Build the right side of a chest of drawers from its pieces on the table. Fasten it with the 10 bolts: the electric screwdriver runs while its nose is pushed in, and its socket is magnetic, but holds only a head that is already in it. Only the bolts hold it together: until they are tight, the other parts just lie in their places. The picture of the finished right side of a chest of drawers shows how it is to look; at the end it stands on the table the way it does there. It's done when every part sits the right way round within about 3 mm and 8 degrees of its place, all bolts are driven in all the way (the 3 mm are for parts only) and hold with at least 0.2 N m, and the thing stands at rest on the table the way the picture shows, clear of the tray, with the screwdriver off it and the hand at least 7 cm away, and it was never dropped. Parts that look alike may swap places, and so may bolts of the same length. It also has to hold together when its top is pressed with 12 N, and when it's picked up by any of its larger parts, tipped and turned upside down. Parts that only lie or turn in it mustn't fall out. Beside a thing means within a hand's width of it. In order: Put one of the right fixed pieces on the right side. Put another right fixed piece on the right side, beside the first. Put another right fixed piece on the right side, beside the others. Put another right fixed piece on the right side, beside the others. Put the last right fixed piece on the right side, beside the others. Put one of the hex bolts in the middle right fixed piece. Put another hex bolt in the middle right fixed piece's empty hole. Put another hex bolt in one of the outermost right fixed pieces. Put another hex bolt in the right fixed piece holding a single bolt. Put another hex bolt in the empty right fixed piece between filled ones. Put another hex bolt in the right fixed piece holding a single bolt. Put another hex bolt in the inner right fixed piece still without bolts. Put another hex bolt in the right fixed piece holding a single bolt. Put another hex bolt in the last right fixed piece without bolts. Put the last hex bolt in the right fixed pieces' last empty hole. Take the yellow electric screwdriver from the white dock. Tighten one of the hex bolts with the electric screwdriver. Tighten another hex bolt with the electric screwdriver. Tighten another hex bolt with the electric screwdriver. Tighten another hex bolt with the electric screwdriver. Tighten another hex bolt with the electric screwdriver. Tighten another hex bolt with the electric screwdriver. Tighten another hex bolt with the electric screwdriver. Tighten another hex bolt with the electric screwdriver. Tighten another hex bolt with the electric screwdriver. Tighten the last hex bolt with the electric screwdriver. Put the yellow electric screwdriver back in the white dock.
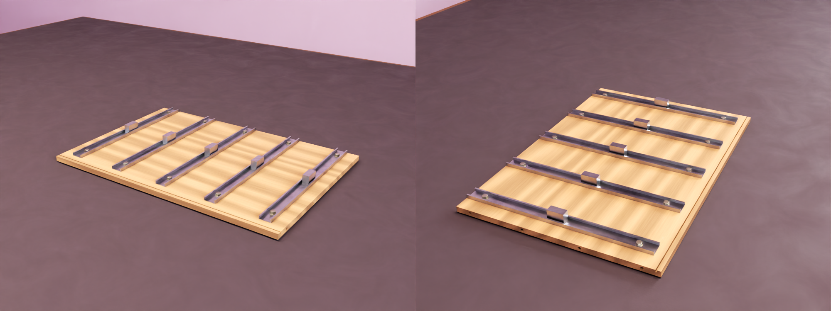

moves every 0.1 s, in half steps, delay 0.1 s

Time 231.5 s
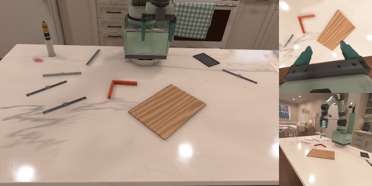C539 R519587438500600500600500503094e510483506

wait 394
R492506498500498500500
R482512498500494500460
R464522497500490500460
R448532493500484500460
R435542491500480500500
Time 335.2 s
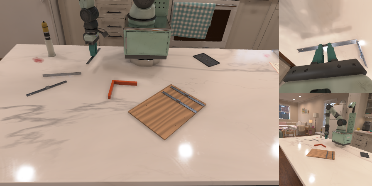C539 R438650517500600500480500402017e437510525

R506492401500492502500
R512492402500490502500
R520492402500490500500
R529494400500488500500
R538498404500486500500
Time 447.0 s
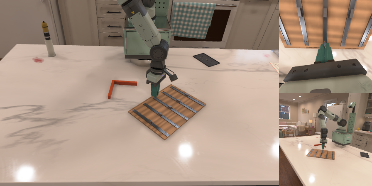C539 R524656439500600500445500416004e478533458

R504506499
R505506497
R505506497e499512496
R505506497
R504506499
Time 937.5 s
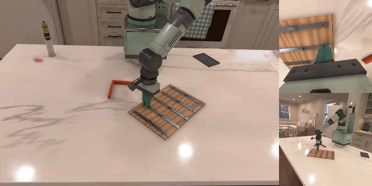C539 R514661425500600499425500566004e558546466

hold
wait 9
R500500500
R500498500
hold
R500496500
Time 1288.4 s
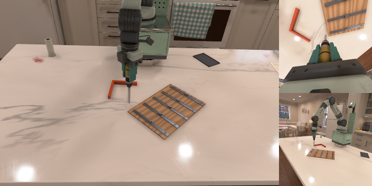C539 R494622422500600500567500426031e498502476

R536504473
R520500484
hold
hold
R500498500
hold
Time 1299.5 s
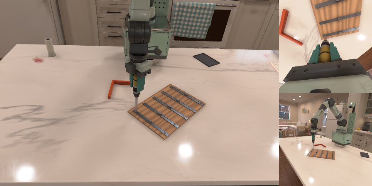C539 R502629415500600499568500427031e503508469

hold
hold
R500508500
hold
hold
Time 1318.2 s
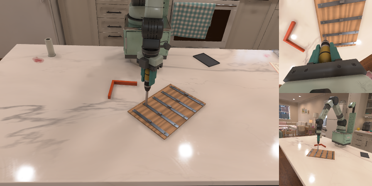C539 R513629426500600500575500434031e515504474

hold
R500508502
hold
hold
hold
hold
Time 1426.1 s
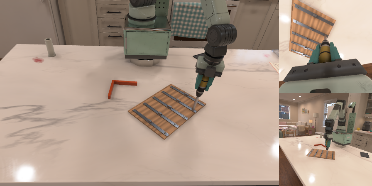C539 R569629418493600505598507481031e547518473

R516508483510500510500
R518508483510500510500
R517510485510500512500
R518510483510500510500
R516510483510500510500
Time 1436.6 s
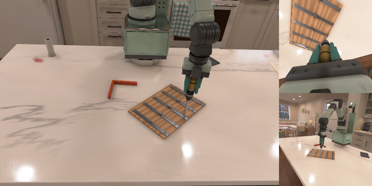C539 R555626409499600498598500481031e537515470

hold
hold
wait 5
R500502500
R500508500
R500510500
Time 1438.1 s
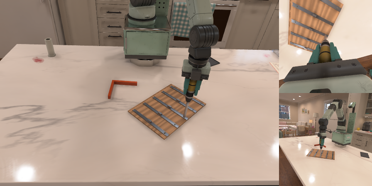C539 R555628409500600498598500481031e537516469

hold
hold
hold
R500508502
hold
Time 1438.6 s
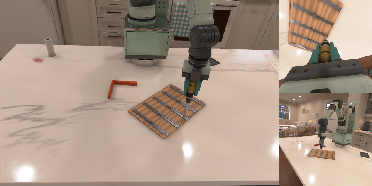C539 R555628409500600498598500481031e538516469

hold
R498508502
hold
hold
R500508500
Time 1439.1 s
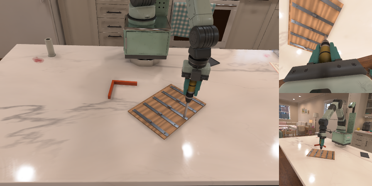C539 R555629409500600498598500481031e537516469

hold
hold
hold
R500508502
hold
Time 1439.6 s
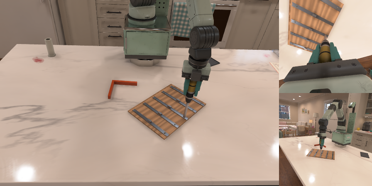C539 R555629409500600498598500481031e538517469

hold
R498508502
hold
hold
R500508502
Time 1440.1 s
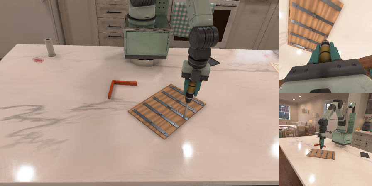C539 R555629409500600498598500481031e538517469

hold
hold
hold
hold
R500510502
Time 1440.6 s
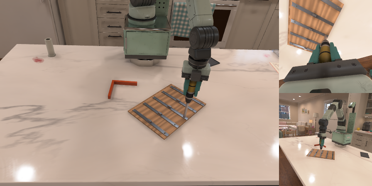C539 R555629409500600498598500482031e538517469

hold
R500508502
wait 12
R498510502
Re491504492
hold
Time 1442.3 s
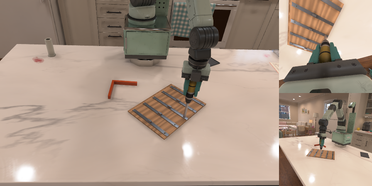C539 R555629409500600498598500481031e538517469

hold
R500508502
hold
R500506502
R502504502
R499504506498500498500
R492504511495500495500
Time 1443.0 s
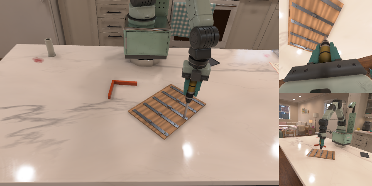C539 R555629409499600497598500481031e537517469

R487506514494500491500
R485506515492500490500
R484506517490500490500
R484506519490500490500
R482506519490500490500
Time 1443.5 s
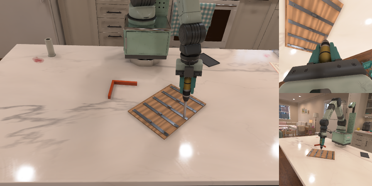C539 R552629412510599487598488482031e530511471

R484506519490500490500
R484508519490500488500
R484510519490500490500
R484510517492500490500
R487510516494500491500
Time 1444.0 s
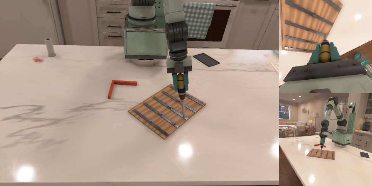C539 R548630417522594474595474485031e517506472

R487510514493500493500
R490508510495500495500
R493506505498500498500
R497502504500500500500
R500494500502500502500
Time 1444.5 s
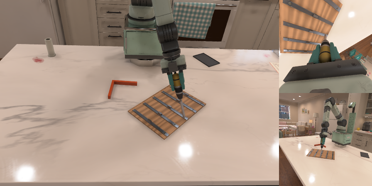C539 R545631419529590468593466487031e504507470

R499484494505500505500
R497474475512500511500
R496466450519500518500
R496466430525500526500
R494472421528500530500
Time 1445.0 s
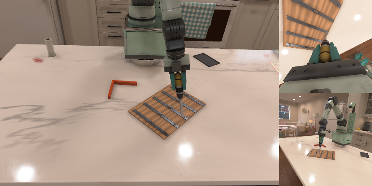C539 R545626411519596479596478484031e514505472

R492482431526500530500
R492494447520500522500
R496500471510502512500
R498500489503500505500
hold
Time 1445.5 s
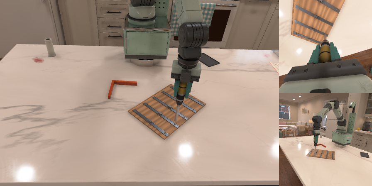C539 R543623398500600498598500481031e528518465

hold
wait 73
R500500498
R502502498
R502508498
R500512498
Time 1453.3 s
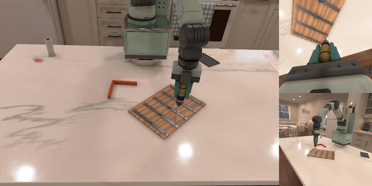C539 R543623398500600498598500482031e529518464

R498512500
R498508498
R500506498
hold
hold
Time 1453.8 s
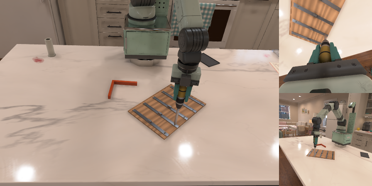C539 R543626397500600498598500482031e529520463

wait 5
R500500500
R500504500
R500508500
R500508500
R500508500
R500510500
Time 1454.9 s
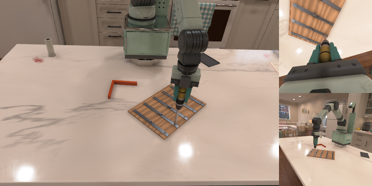C539 R543628397500600498598500482031e529521463

R500512500
hold
hold
hold
hold
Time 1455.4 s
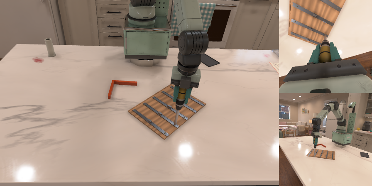C539 R543628397500600498598500482031e529522462

R498508500
R498510500
hold
hold
hold
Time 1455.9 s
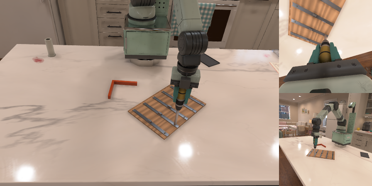C539 R543629397500600498598500482031e529522462

hold
R500508500
hold
hold
hold
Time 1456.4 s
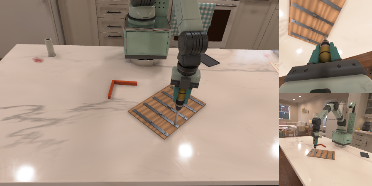C539 R543629397500600498598500482031e529522462

R500508500
hold
hold
R498510500
hold
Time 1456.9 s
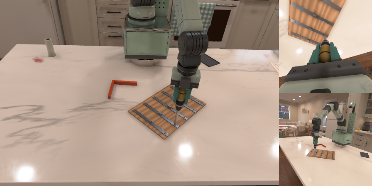C539 R543629397500600498598500482031e529522462

hold
hold
hold
hold
hold
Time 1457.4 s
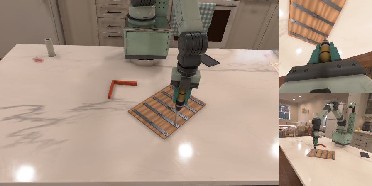C539 R543629397500600499598500482031e529522462

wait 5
R500510500
hold
R500508500
hold
hold
hold
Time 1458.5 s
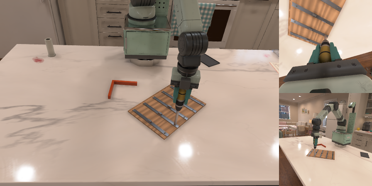C539 R543629397500600499598500482031e529522462

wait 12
R500508502
R500504502
R497504505496500497500
R490506510493500494500
R487506512491500492500
R485508513491500492500
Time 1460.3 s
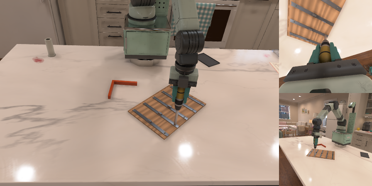C539 R542629398503600494598496482031e528520463

R483508515489502492500
R480506518488502489500
R480508518488500489500
R480508516488500489500
R482508517489500492500
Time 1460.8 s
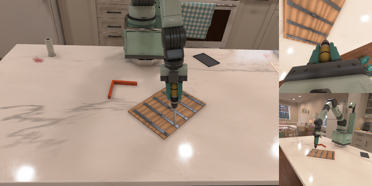C539 R538629402515597482597482483031e517513466

R482510517489500492500
R482512517490500490500
R483510513491502492500
R488510510493502494500
R490508508493500494500
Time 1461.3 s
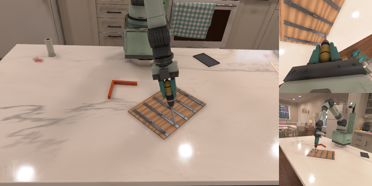C539 R534631406526592472594469486031e502510467

R495506505495500497500
R498502502
R500496498
R499486494501500504500
R497474477508500510500
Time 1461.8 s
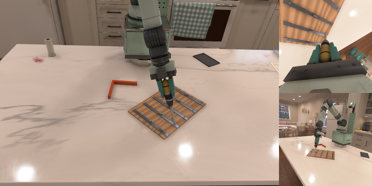C539 R533631407528591470593466486031e496511467

R495466454517500518500
R497464434525500526500
R497472424530500531500
R497482428526500530500
R497492444519500524500
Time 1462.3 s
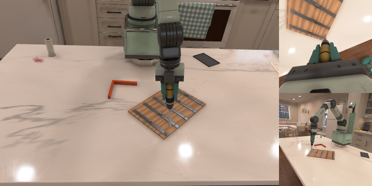C539 R532623391509599490598490482031e515515464

R498500469511502515500
R499502485
R499500496502500500500
hold
hold
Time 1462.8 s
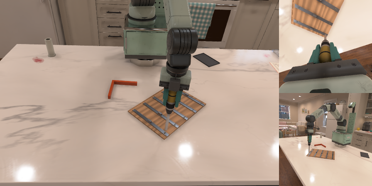C539 R532623386500600498598500481031e522526458

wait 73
R498502500
R496506499
R496510501
R498512502
R498512502
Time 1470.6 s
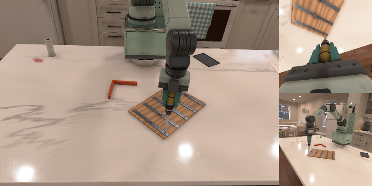C539 R531624385500600498598500481031e522526458

R498508502
hold
R500500500
hold
hold
hold
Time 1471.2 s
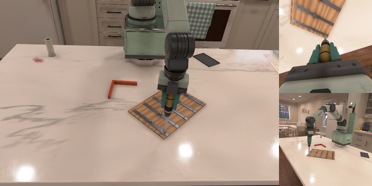C539 R531626386500600498598500481031e522527457

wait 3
R500498500498500502500
hold
R502498500
hold
R500500498
hold
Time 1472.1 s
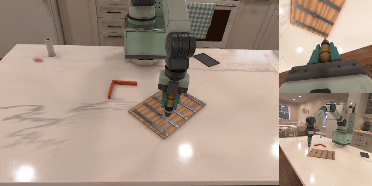C539 R531626386499600497598500481031e522527458

hold
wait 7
R500498502
R498498502500500498500
R498498502
hold
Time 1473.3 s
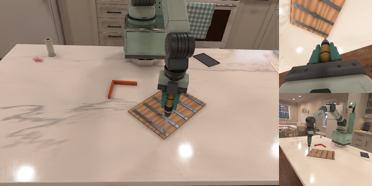C539 R531626386500600497598500481031e522527458

hold
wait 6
R500500500
R500504500
R500508500
R500510500
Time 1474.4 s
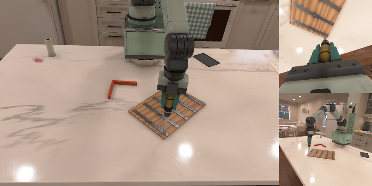C539 R531627386500600497598499481031e521527457

R500512500
hold
hold
hold
hold
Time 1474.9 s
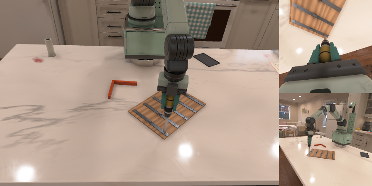C539 R531628386501600498598499481031e521528457

hold
R498508502
hold
R498508500
hold
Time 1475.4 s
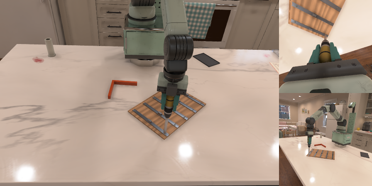C539 R531628386501600497598499481031e521528457

hold
hold
R498508502
hold
hold
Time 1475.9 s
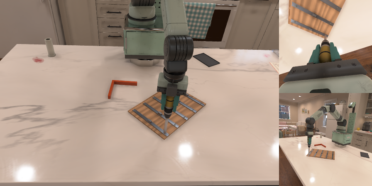C539 R531628386501600497598499481031e521528457

hold
R498508500
hold
hold
R498508502
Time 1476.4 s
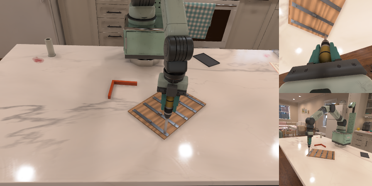C539 R531629386501600497598499481031e521528457

hold
hold
hold
R498508500
hold
